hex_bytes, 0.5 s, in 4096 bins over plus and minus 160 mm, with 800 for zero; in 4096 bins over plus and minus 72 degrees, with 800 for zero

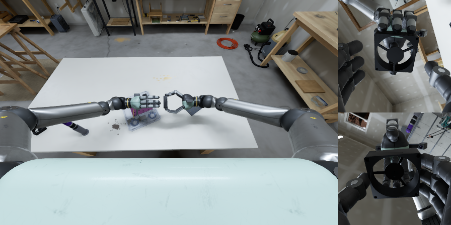R -7 534 372, -100 1 -2, 2 50 -86, 63, tips 0 -41 145, 23 40 147, 0 40 147, -23 40 146. L -67 534 370, 100 0 2, -1 87 50, 83, tips 0 52 145, 23 -50 147, 0 -50 147, -23 -50 147. Base. Head 0 60. Camera 765, 0 87 50, 100 0 0

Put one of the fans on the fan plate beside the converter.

8027FF7FB8008008009D78008008008008008008008008008008008007F880E966800800800555800800800800800800800800800800800800800800800800800
